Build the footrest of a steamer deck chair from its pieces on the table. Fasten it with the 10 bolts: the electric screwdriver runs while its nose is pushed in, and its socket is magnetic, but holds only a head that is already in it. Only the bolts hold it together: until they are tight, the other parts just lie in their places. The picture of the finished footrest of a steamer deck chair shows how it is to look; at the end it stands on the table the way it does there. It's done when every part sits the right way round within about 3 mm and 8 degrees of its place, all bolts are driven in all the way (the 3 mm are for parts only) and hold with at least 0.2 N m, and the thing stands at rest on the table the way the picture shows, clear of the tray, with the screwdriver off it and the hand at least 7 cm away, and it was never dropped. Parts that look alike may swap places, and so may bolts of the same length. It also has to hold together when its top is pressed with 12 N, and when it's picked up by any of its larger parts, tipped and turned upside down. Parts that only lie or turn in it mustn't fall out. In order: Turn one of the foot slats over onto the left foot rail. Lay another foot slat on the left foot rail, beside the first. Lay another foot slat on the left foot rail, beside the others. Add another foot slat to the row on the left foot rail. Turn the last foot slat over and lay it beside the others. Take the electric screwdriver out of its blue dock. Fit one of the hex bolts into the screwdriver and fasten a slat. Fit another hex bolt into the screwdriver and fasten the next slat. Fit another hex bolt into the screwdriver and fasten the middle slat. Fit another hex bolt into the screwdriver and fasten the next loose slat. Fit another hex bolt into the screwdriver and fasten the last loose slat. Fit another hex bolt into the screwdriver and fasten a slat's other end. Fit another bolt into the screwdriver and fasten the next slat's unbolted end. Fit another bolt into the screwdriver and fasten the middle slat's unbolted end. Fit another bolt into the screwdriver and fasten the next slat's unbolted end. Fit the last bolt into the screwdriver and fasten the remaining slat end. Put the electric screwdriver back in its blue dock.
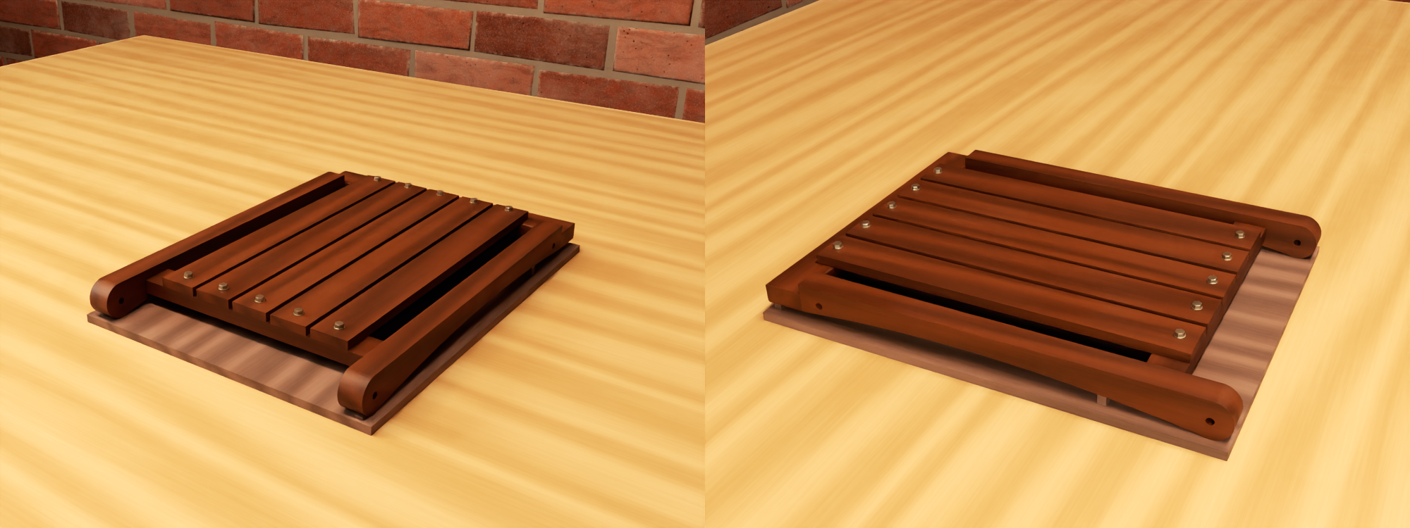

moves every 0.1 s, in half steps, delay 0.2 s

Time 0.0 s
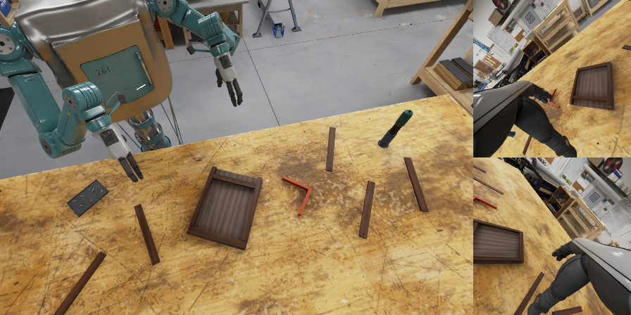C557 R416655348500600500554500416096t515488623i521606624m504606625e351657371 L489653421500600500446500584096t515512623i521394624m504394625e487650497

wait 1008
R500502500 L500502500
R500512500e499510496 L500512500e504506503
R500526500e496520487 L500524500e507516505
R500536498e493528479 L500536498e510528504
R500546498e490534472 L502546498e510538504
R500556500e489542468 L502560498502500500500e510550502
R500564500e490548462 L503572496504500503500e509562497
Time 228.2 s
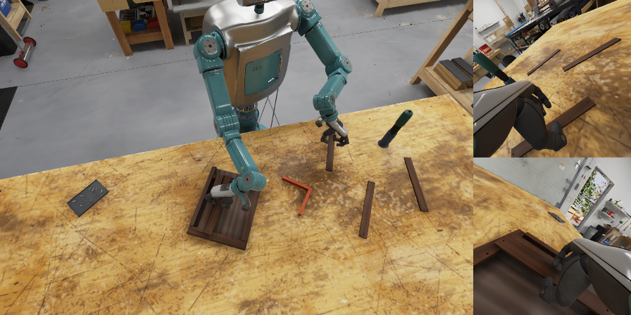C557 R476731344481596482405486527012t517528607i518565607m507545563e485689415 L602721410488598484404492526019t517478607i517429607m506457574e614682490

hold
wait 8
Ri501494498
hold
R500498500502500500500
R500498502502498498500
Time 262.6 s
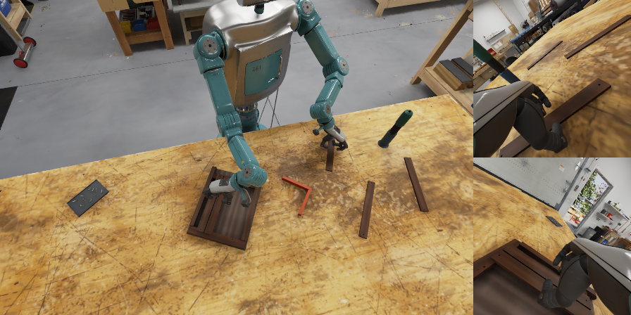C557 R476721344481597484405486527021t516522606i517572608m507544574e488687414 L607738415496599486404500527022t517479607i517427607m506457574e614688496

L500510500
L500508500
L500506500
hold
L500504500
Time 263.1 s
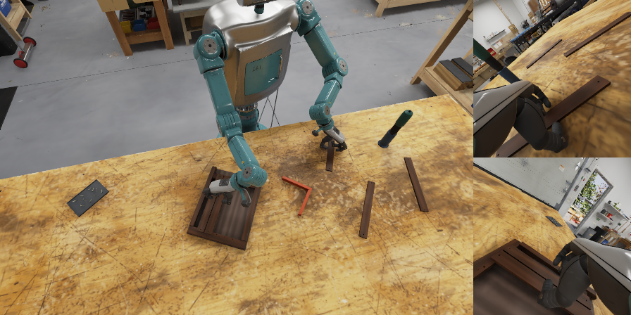C557 R476721344481597484405486527021t516522606i517572608m507544574e488687414 L607740415496599486404500527022t517479607i517427607m506457574e613689496

L500506500e504496499
L500500500e500500500
hold
Lt500501500
hold
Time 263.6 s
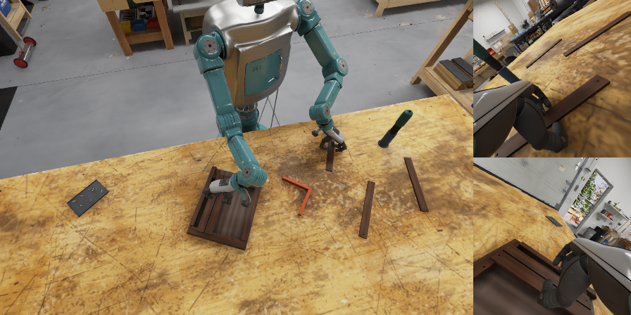C557 R476721344481597484405486527021t516522606i517572608m507544574e488687414 L607740415496599486404500527022t517479606i517427607m506457574e613689496

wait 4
L500498500
Lt500498500i500503500
Lt501492500i501509500
Lt501491500i501506500
Lt500499500i500500499m500500499
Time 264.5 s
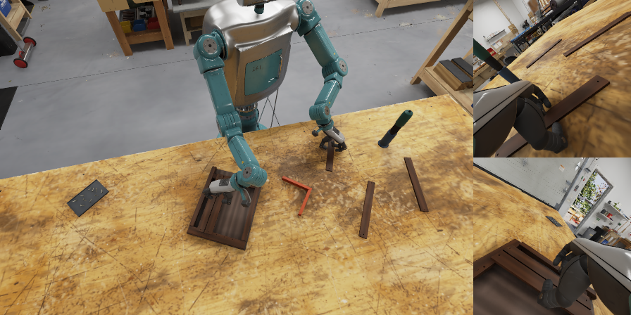C557 R476721344481597484405486527021t516522606i517572608m507544574e488687414 L607740415496599486404500527019t517478606i517431607m506457574e613689496

Lt500501500i500499500m500500498
hold
Lm500500498
Lt500499500i500501500
hold
Lt500498500i500501500m500500499
Li500501500
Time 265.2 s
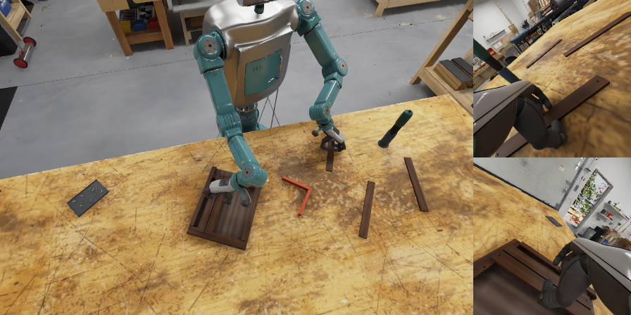C557 R476721344481597484405486527021t516522606i517572608m507544574e488687414 L607740415496599486404500527014t517474607i517433607m507457570e613689496

hold
Li500501500
Lt500498499i500502499
Lt500496499i500504499m500500499
Lt500494498i501506498m500500497
L500490500
L500476500t500493498i501506498m500500497
L500466500m500500497
L500464500m500500497
L500474498t501493497m500499498
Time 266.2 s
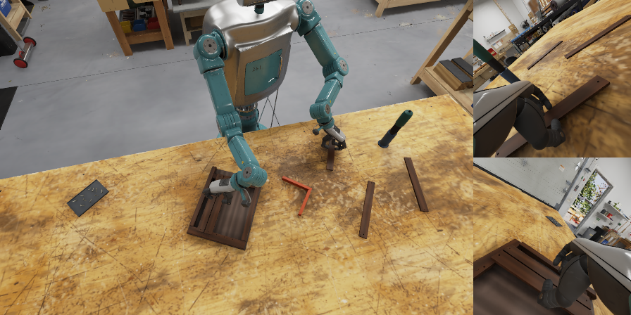C557 R476721344481597484405486527021t516522606i517572608m507544574e488687414 L607736415496599485404500527013t517473607i517434608m507457566e614687496

L500488498i501507497m500499498
hold
Lm500499499
hold
hold
hold
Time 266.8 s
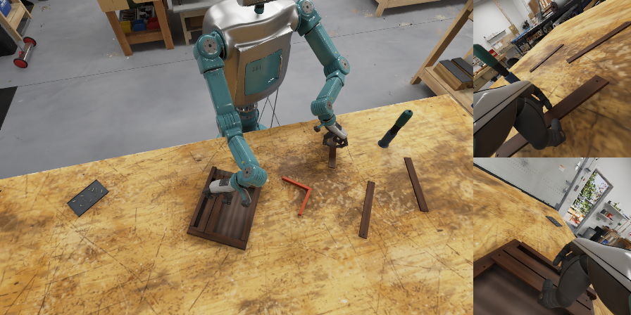C557 R476721344481597484405486527021t516522606i517572608m507544574e488687414 L607732415496599486404500527013t518473607i517434608m507455563e615686496

hold
hold
hold
hold
hold
hold
hold
hold
hold
hold
hold
hold
hold
hold
hold
Lt500493497
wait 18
L502498502500504500500
L503494505500508500500
L507490509498520500500
L512486514498532502500
L515486519496544501500e552480553
L519484521496554501500
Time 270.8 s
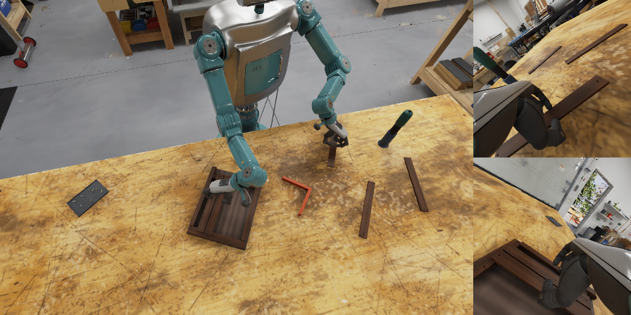C557 R476721344481597484405486527021t516522606i517572608m507544574e488687414 L608731416495599485407501537013t518473607i517434608m507455563e620685501

L520484526496560501500
L522484526496560501500
L522484524494558501500
L521484522493558503500
L520484524495560503500
